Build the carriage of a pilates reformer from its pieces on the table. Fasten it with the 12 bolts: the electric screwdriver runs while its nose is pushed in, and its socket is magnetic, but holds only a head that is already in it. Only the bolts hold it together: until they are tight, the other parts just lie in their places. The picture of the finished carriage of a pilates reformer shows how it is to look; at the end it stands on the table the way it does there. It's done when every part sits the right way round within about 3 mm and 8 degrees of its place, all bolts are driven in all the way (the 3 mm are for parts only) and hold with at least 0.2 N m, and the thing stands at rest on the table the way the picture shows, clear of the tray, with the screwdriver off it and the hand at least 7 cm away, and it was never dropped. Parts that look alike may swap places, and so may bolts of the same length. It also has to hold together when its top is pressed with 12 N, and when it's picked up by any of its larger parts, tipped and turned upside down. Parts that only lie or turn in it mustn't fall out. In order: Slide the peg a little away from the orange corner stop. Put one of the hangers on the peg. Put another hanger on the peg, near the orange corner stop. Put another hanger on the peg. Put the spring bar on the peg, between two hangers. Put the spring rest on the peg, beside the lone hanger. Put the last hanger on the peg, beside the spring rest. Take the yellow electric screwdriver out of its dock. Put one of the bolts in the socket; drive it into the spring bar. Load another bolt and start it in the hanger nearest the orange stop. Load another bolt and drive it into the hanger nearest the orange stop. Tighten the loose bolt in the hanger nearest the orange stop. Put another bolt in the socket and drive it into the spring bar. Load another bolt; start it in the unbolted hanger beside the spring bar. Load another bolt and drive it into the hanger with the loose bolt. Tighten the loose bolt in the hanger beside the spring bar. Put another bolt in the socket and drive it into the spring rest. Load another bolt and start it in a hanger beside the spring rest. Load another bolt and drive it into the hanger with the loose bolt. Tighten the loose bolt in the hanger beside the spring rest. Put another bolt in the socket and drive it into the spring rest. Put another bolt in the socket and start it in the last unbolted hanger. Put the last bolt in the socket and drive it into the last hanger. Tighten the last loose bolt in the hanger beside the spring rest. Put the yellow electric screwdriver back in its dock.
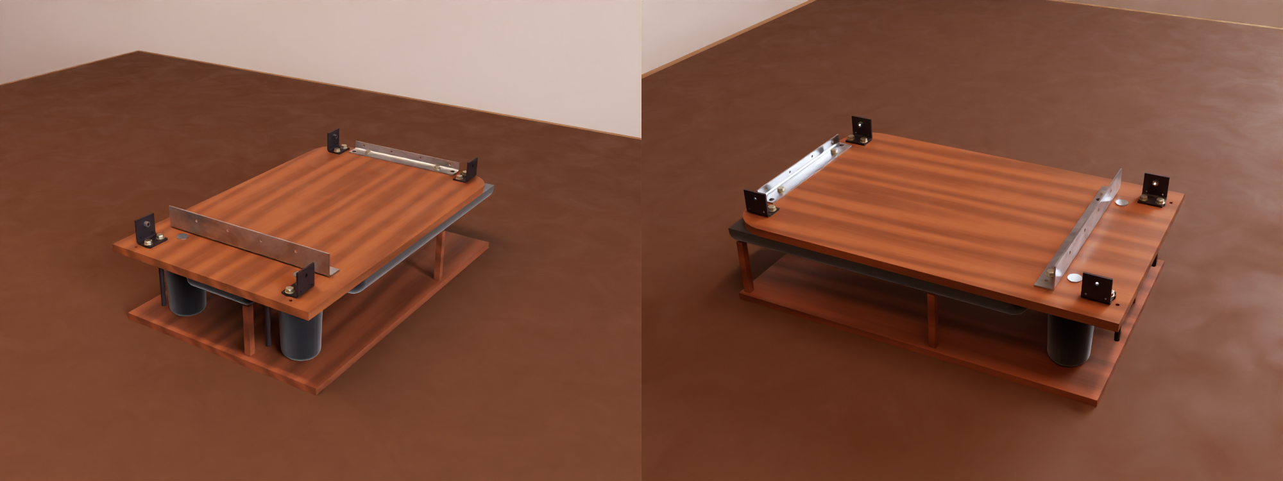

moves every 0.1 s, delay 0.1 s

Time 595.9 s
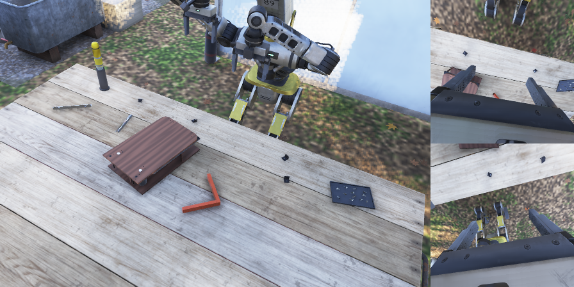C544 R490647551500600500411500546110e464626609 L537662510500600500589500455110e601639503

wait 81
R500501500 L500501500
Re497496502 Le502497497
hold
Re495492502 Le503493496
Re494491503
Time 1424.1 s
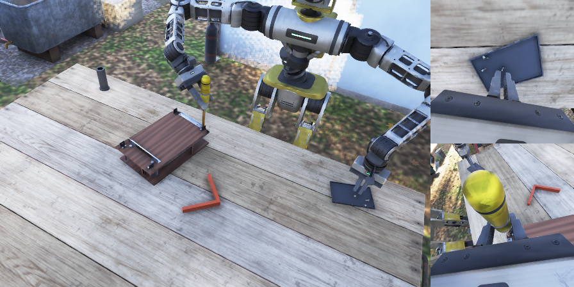C544 R499678485558564449434500425033e468632585 L639724426500600499425500566009e692641467

hold
hold
hold
hold
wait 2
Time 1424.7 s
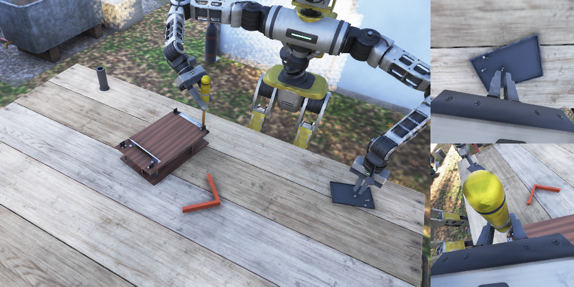C544 R499679486558564449434500425033e468632585 L639724426500600499425500566009e692641467

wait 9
R500500500
hold
R500501500
hold
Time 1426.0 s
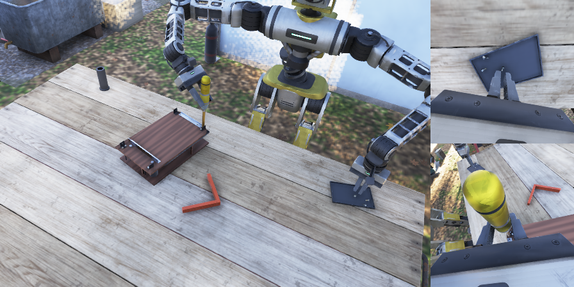C544 R499679486558564449434500425033e468632585 L639724426500600499425500566009e692641467

R500501501
R501501501
R501501500
hold
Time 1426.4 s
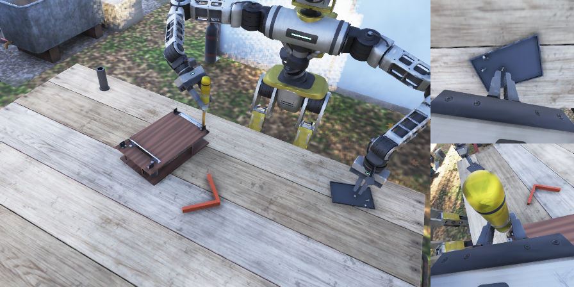C544 R499679486558564449434500425033e468632585 L639724426500600499425500566009e692641467

hold
hold
hold
hold
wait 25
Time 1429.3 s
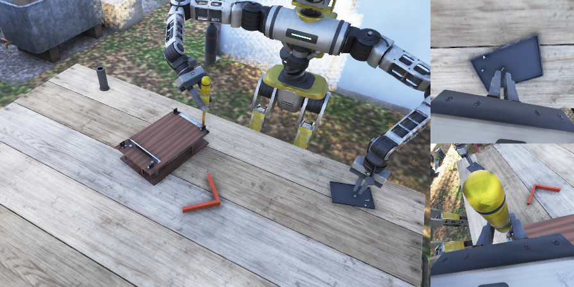C544 R499679486558564449434500425033e468632585 L639724426500600499425500566009e692641467

hold
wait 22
R500501500 L501503500500501500500
R500502500 L502508500501504500500
R500504500 L502509500501505500500
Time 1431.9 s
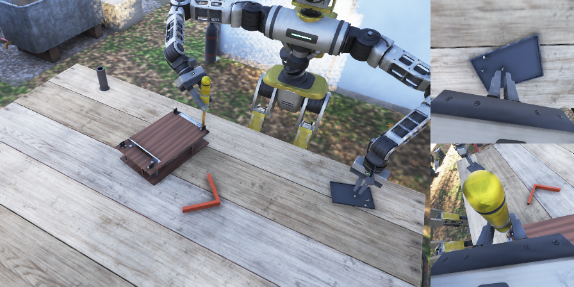C544 R499680486558564449434500425033e468633585 L639725426500600499426500567009e691641467

R500506500 L501506500
R500506500 L500503500
L500503500
R501505499 L500504500
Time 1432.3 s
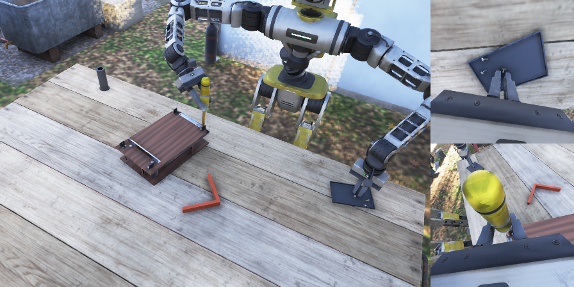C544 R499680486558563449434500425033e468633585 L640728426500600500429500570009e691642467

L500505500
L499504500
L499503500
R501504500 L500502500
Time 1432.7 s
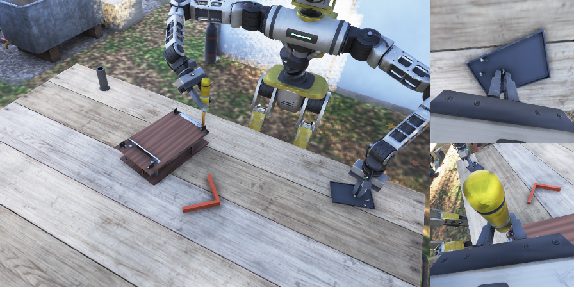C544 R499681486558564449434500425033e468633584 L640730426500600500428500570009e691643466

hold
hold
hold
R500504500 L500502500500500500503
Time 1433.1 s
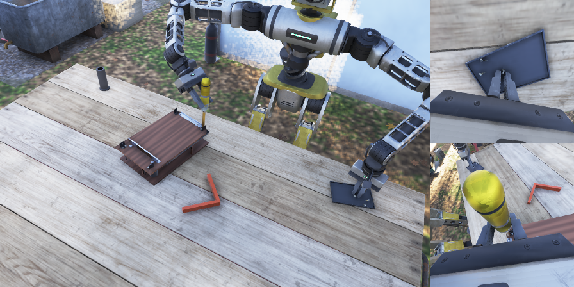C544 R499681486558564449434500425033e468633584 L640730426500600500428500570009e691643466

L500502500500500500503
L500502500500500500496
R501504500
hold
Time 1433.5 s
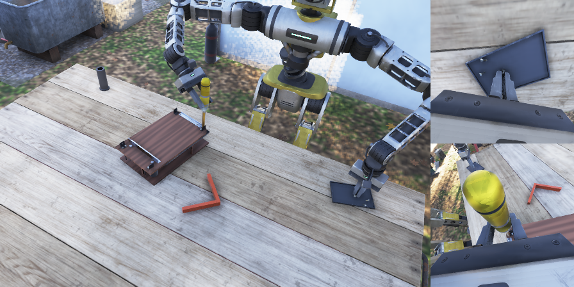C544 R499681486558563449434500425033e468633585 L640730426500600500428500570004e691643466

hold
hold
hold
L500502500500500500495
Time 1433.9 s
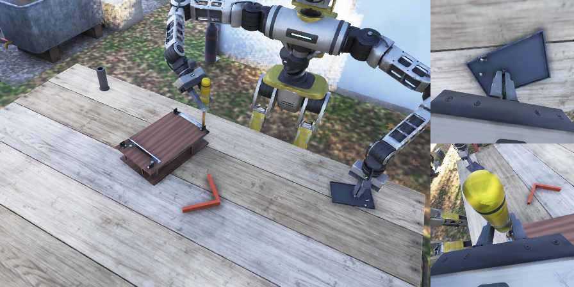C544 R499681486558563449434499425033e468633585 L640730426500600500428500570004e691643466

R500504500
hold
hold
R501504500
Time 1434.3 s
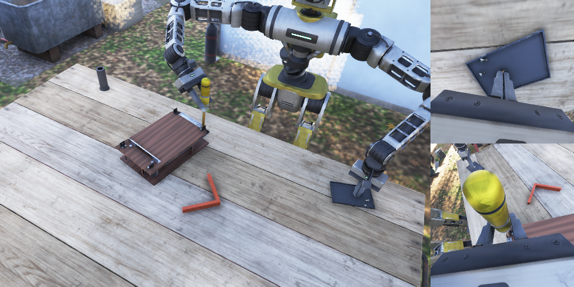C544 R499681486558563449434500425033e468633585 L640730426500600500428500570002e691643466

hold
hold
R500504499
R500504499501500500500 L500498500
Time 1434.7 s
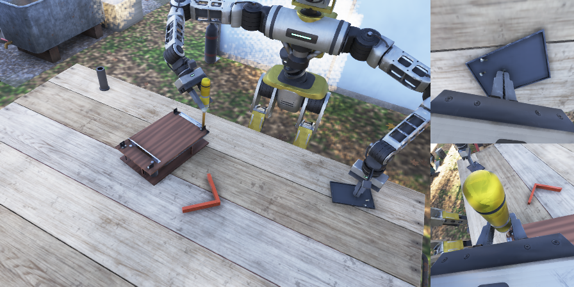C544 R499681486558563449434500425033e468633584 L640730426500600500428500570002e691643466

L500491500
R501504500 L499484500
L500482500
L501486499
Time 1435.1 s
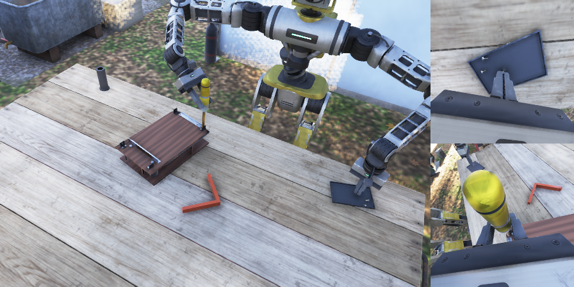C544 R499681486558564449434500425033e468633584 L640725426500600500428500570002e692641468

hold
L500499500
hold
R500503500
R500501500
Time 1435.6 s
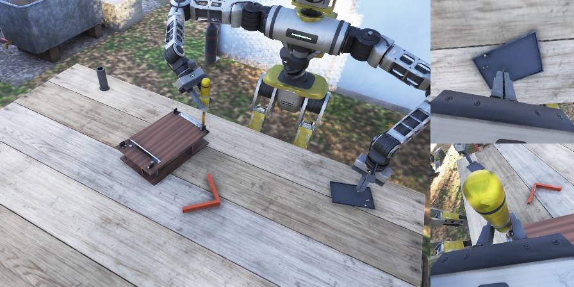C544 R499681486558564449434500425033e468633584 L640722426500600500428500570002e693640468

R501499500
R501498500
hold
R500500501
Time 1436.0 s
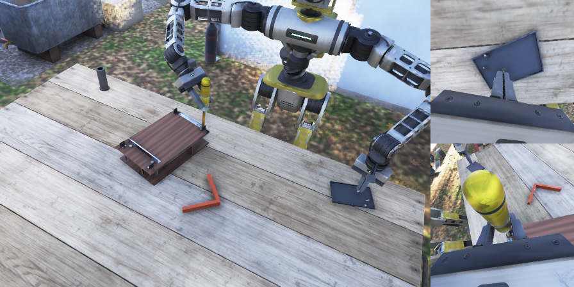C544 R499680486558564449434500425033e468633584 L640722426500600500428500570002e693640468

hold
hold
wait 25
R500500500501499500500
R501499500501497500500
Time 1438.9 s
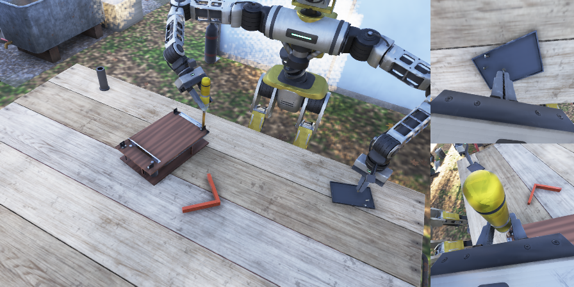C544 R499680486558564449434500425033e468633584 L640722426500600500428500570002e693640468

R501499501500495500500e499497494
R500498501
hold
R500497500
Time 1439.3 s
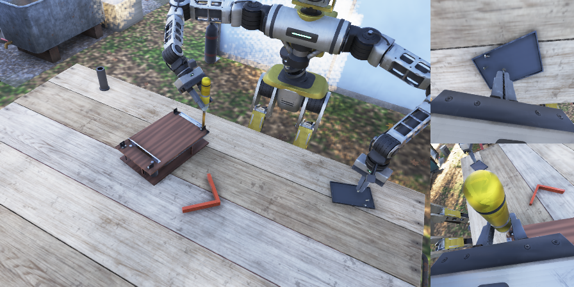C544 R499680486560564452438499421033e468632583 L640722426500600500428500570002e692640468

hold
R500496500
R500496500
R500497500
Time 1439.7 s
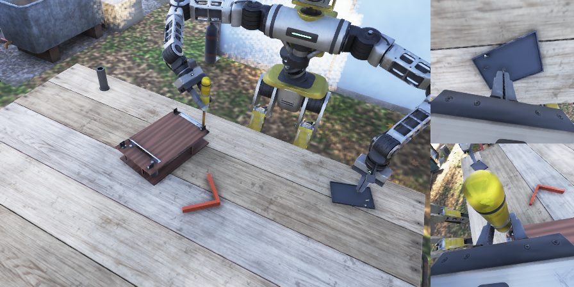C544 R499680486560564452438500421033e468632583 L640722426500600500428500570002e692640468

R500498499
R500498500
hold
hold
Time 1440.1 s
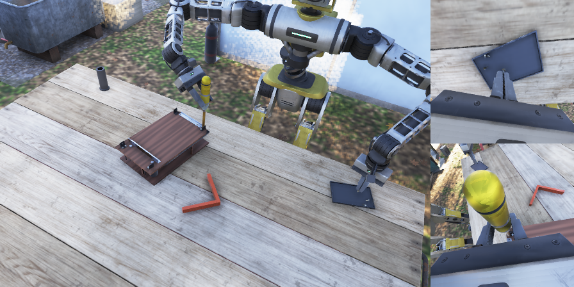C544 R500679486560564452438500421033e468632583 L640722426500600500428500570002e692640468

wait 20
R500498500
R500496500
R500496500
hold
R499499499
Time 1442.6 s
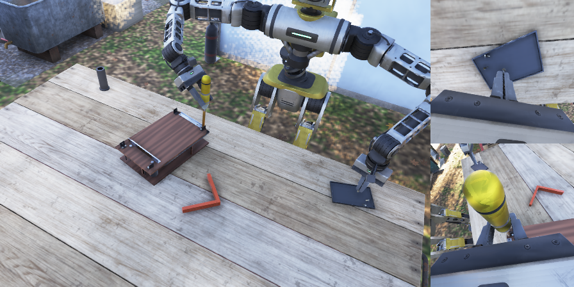C544 R500678486560564452438500421033e468632583 L640722426500600500428500570002e692640468

R497499497
R497499496
R497499496
R497499496
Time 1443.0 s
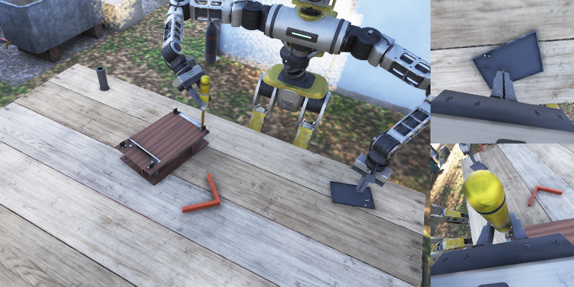C544 R498678484560564452438500421033e467632582 L640722426500600500428500570002e692640468

R498499497
R498500498
R499501499
R500502500
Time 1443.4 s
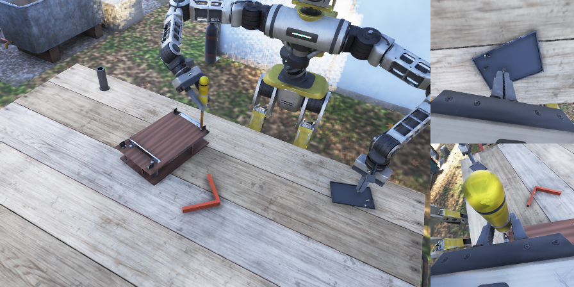C544 R497678483560564452438500421033e467632580 L640722426500600500428500570002e692640468

R500501501
R500500501
R500500500
R500501500
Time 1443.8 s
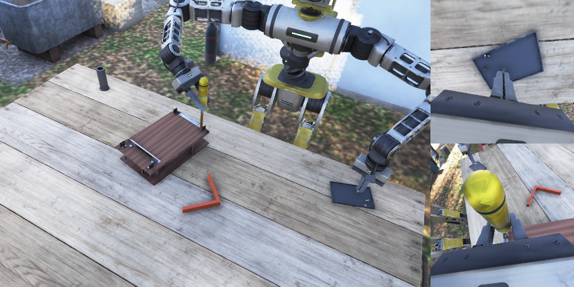C544 R498679483560564452438500421033e467632581 L640722426500600500428500570002e692640468

R499502500
R499502501
hold
hold
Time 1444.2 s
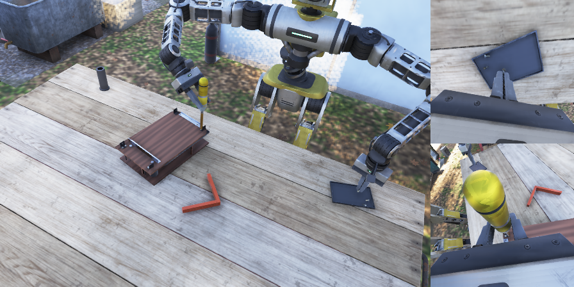C544 R497679483561563452438500421033e467632581 L640722426500600500428500570002e692640468

R500502500501500500500
hold
hold
R500502501
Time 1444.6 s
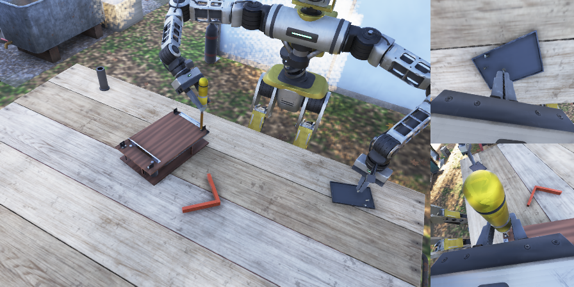C544 R497679483561563452438500422033e467632580 L640722426500600500428500570002e692640468

hold
hold
hold
hold
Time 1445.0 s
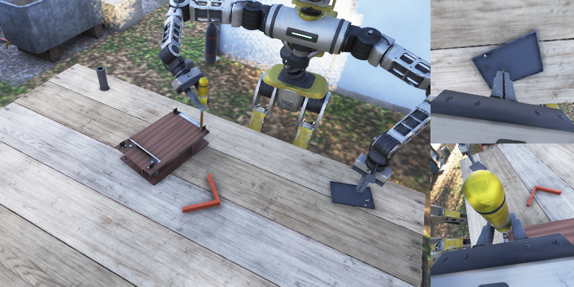C544 R497679483561563452438500421033e467632580 L640722426500600500428500570002e692640468

R500499501
R500498501
hold
R500499500
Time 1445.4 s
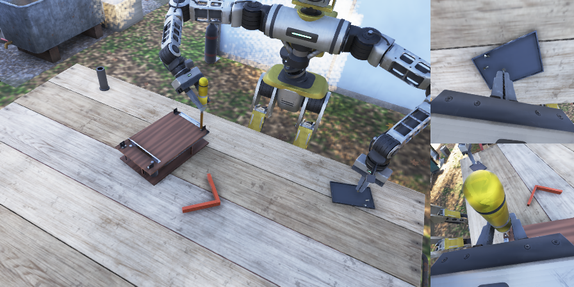C544 R497679483561564453438501421033e467632581 L640722426500600500428500570002e692640468

R500500499
hold
R500501500
R500502500
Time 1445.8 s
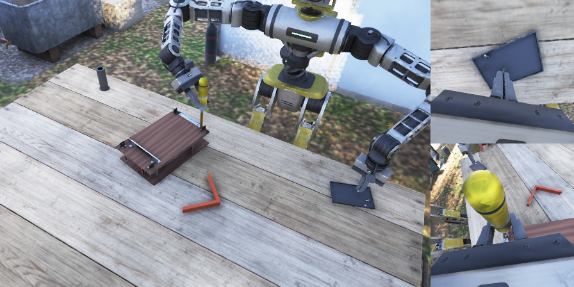C544 R497679483561564452438500421033e467632580 L640722426500600500428500570002e692639468

hold
hold
hold
hold
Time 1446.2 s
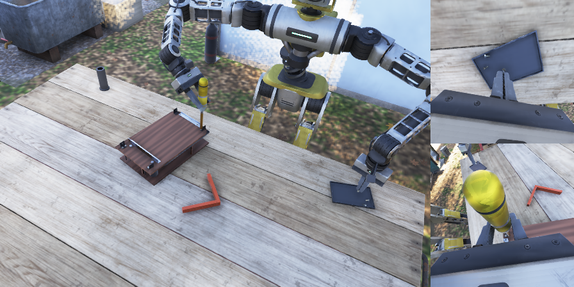C544 R497679483561564452438500422033e467632580 L640722426500600500428500570002e692640468

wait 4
R500501500
R500500500
R500499500
hold
